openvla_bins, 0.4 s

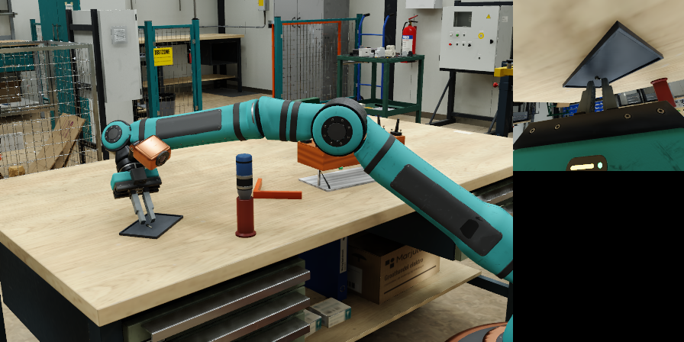R -259 110 1433, 35 84 -42, 88 -14 46, 13. Camera 505, -2 -96 -26

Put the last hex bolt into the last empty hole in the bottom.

128 131 129 128 128 128 30
